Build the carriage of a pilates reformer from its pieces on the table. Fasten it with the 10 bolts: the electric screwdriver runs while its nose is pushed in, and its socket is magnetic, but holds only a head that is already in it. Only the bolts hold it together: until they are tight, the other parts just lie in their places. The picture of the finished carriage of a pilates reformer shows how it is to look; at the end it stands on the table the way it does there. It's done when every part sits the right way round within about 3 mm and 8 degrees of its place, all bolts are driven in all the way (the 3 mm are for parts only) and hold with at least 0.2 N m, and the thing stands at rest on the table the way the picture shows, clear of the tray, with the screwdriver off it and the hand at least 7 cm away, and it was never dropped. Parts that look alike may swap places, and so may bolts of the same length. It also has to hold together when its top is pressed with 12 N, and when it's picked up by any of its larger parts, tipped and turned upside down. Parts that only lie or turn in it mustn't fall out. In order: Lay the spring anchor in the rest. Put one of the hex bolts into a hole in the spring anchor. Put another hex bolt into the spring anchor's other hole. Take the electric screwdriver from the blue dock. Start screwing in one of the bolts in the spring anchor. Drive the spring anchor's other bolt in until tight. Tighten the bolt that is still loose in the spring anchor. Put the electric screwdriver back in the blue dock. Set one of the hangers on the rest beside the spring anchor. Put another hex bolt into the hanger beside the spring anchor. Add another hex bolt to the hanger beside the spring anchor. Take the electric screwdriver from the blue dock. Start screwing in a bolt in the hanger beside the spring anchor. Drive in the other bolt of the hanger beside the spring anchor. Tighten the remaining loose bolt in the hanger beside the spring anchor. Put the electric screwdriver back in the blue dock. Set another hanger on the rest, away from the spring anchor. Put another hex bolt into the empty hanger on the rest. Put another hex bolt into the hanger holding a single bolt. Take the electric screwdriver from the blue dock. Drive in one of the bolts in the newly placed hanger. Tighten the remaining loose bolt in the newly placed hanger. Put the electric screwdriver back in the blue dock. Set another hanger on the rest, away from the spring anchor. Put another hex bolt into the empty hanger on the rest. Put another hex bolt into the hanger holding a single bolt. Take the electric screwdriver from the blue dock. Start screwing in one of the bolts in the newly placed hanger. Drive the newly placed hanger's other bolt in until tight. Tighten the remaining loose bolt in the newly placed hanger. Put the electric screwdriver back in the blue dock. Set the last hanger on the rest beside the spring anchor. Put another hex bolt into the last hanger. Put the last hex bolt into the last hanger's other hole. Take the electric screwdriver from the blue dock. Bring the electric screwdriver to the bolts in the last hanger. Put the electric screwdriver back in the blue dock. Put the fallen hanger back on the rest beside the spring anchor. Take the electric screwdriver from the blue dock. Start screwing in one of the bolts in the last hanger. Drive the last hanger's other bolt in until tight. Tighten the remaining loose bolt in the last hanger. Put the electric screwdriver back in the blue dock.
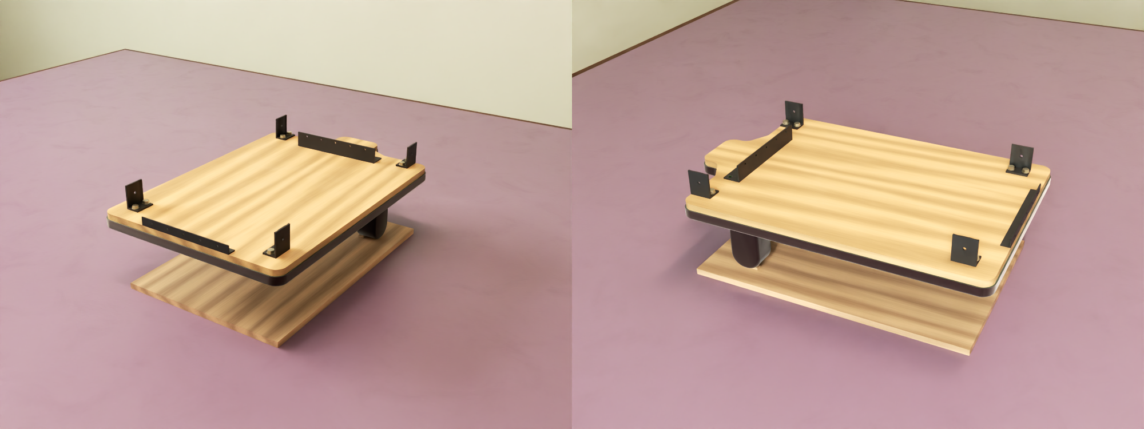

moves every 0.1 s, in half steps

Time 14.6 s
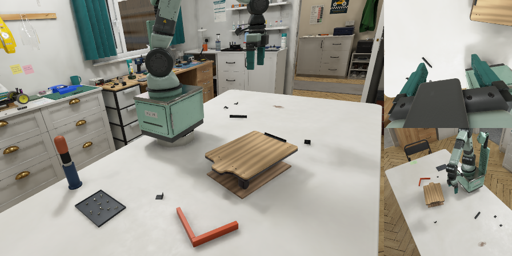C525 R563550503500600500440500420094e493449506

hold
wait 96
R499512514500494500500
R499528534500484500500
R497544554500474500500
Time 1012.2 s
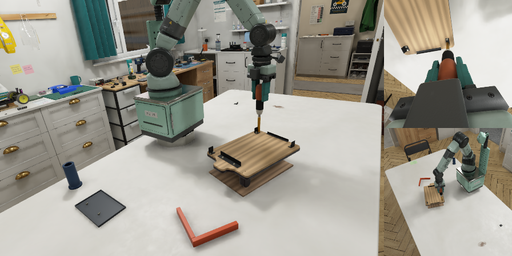C525 R559575469500600500443500582034e513458503

hold
hold
hold
hold
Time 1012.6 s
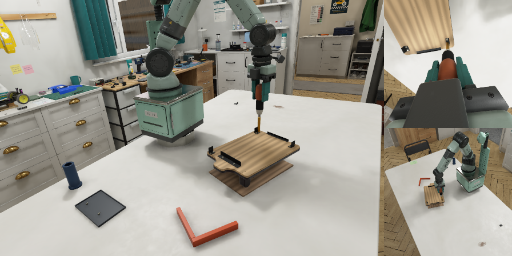C525 R559575469500600500443500582034e513458503

hold
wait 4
R500500500
R500506500
R500512500
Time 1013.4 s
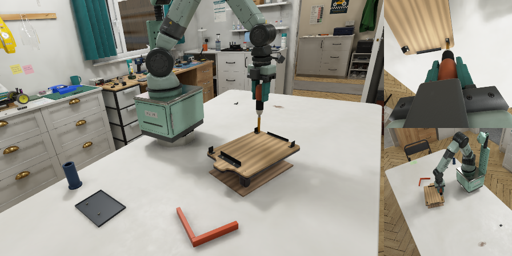C525 R559575469500600500443500582034e513458503

R500514500
hold
hold
hold
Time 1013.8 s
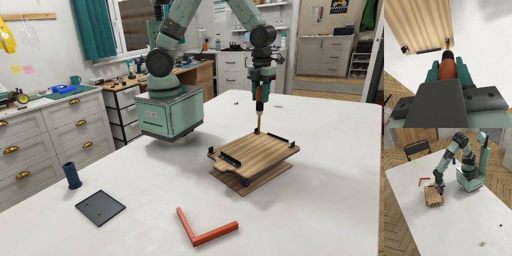C525 R559576469500600500443500582034e514459503

hold
hold
R500498500
R500492500
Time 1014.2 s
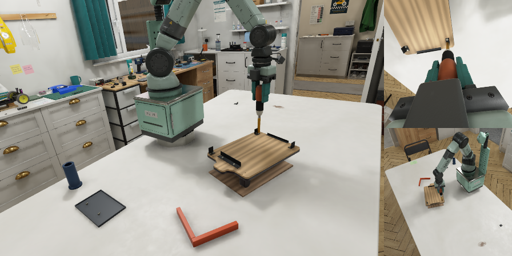C525 R559575469500600500443500582034e513459503

R500494500
hold
hold
hold
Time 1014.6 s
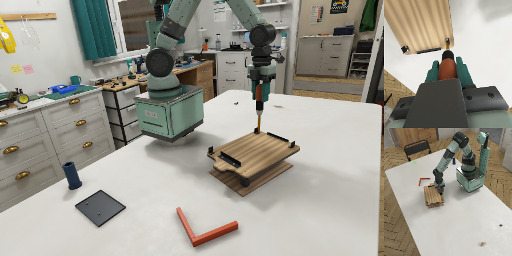C525 R559575469500600500443500582034e513458503

hold
R500498502
hold
hold
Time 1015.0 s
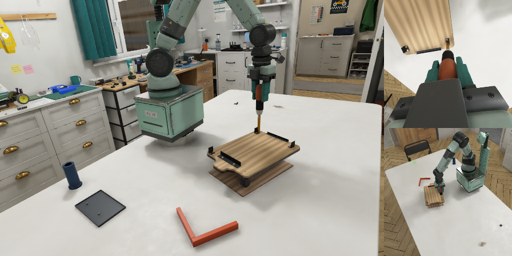C525 R559575469500600500443500582034e513458503

hold
hold
hold
hold
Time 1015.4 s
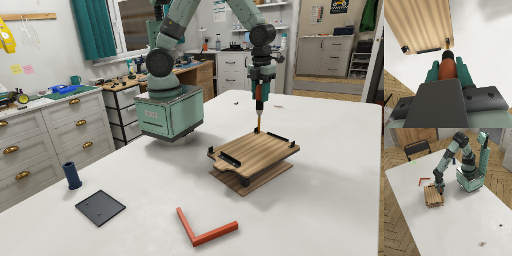C525 R559575469500600500443500582034e513458503

hold
hold
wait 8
R500500500
R500506500
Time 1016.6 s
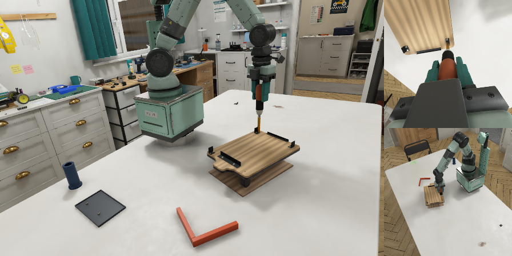C525 R559575469500600500443500582034e513458503

R500512498
R500512498
hold
hold
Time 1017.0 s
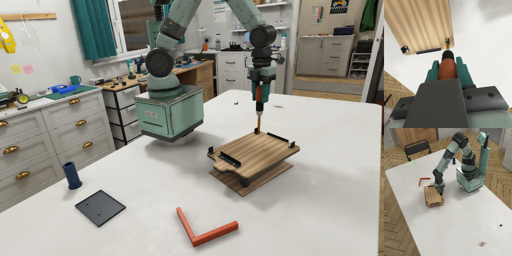C525 R559576468500600500443500582034e514459502

hold
R498508502
R498506502
R500498502
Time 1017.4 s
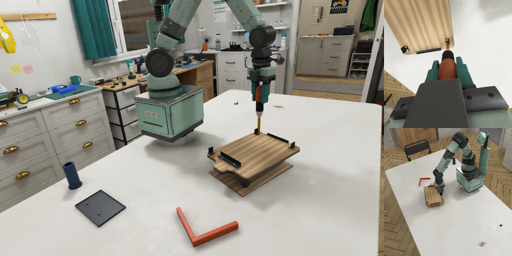C525 R559576468500600500443500582034e513459502

R500492500
R500494500
R500494500
hold
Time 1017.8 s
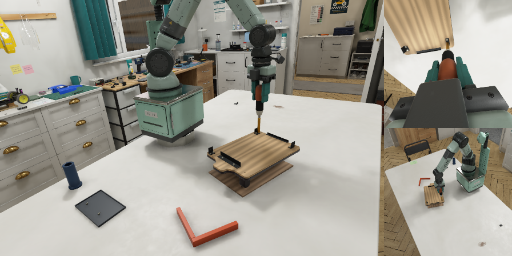C525 R559575468500600500443500582034e513458503

hold
hold
hold
hold
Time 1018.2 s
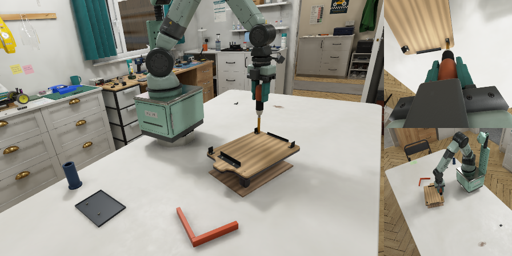C525 R559575468500600500443500582034e513458503

hold
hold
hold
hold
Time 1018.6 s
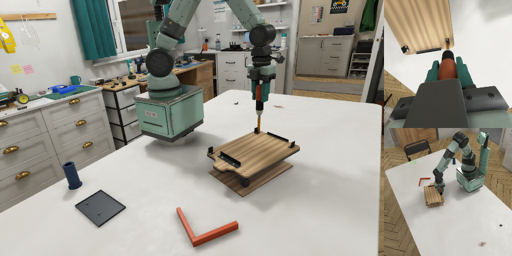C525 R559575468500600500443500582034e513458503

hold
hold
hold
hold
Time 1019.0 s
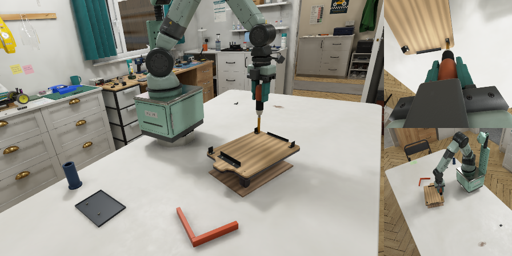C525 R559575468500600500443500582034e513458503

hold
hold
hold
hold
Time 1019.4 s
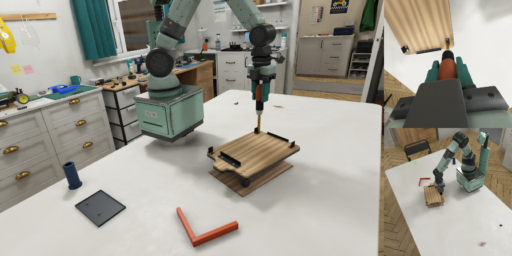C525 R559575468500600500443500582034e513458503

hold
hold
R500506500
R500512498
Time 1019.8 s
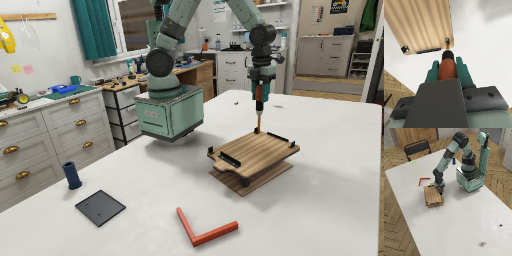C525 R559575468500600500443500582034e513458503

R498512500
hold
R500500502
R500494500
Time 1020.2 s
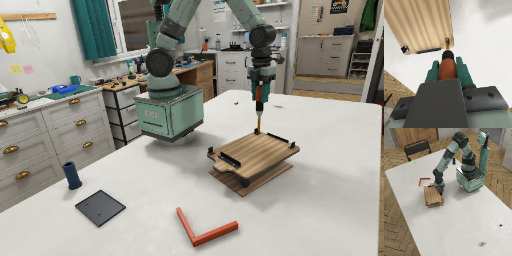C525 R559576468500600500443500582034e513458502

R500494500
hold
hold
hold
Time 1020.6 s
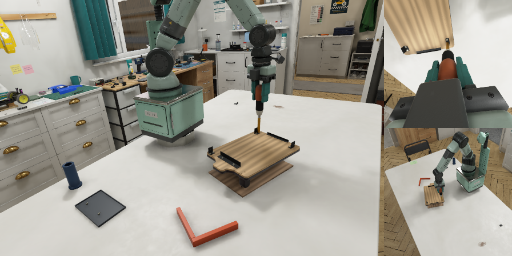C525 R559575468500600500443500582034e513458502

hold
hold
hold
hold
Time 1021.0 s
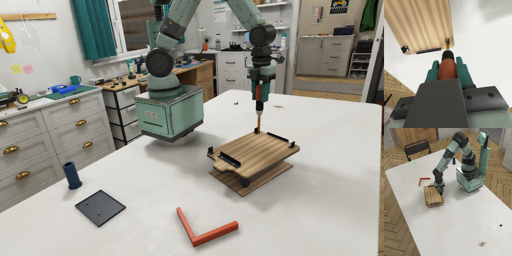C525 R559575468500600500443500582034e513458502

hold
hold
hold
hold
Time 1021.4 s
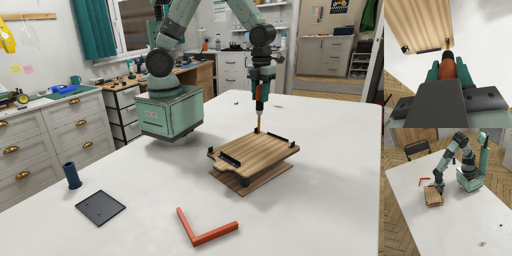C525 R559575468500600500443500582034e513458502

hold
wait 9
R500504500
R500512500
hold
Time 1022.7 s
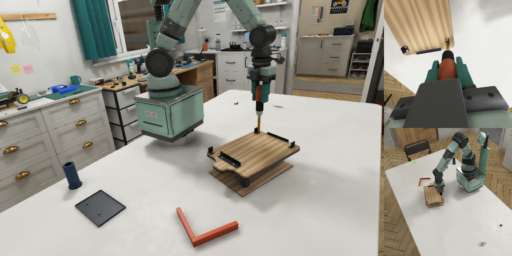C525 R559576468500600500443500582034e513459502

hold
R500500500
R500494500
R500494502
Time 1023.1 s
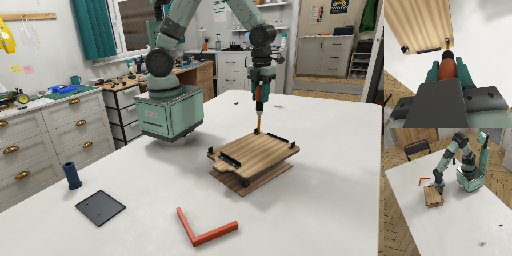C525 R559575468500600500443500582034e513458502

hold
hold
hold
R500498500
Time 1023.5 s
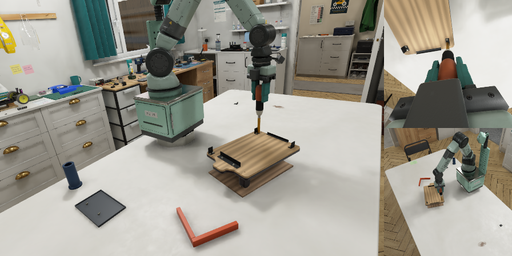C525 R559575468500600500443500582034e513458503

hold
hold
hold
hold
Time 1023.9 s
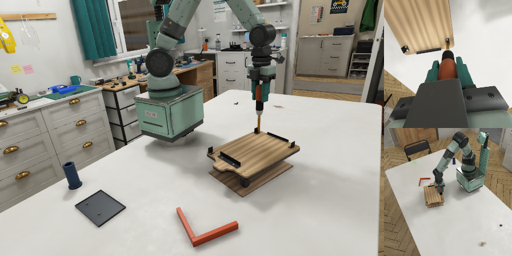C525 R559575468500600500443500582034e513458503

hold
hold
hold
hold
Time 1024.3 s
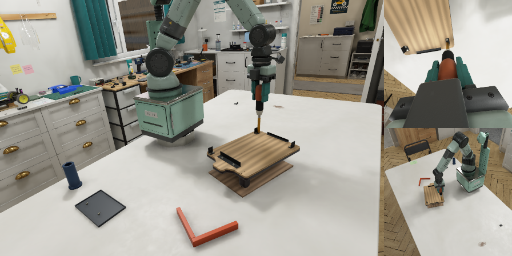C525 R559575468500600500443500582034e513458503

hold
hold
hold
hold
